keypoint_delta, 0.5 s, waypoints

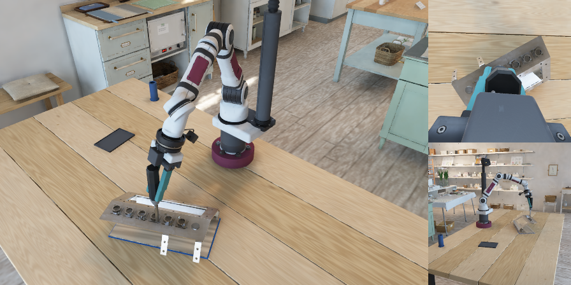R -154 615 626, -31 94 -16, -67 -9 74, 28. Camera 850, 0 59 81, 100 0 0

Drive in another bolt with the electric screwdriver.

R489499518491496506528504465
